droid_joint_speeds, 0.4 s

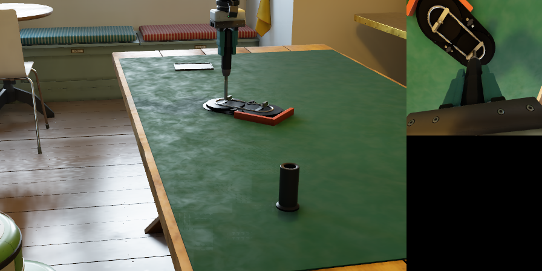R joints -74 77 115 110 113 72 39, 757 202 179, 0 2 -100, -99 -14 0, 28. Torso joints 576. Base. Camera 331 -1610 578, 18 92 -34, 98 -19 0

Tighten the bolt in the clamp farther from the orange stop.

[-0.01, 0.00, -0.01, -0.02, -0.03, -0.02, 0.04, 1.00, 0.000, 0.000, 0.000, 0.000]
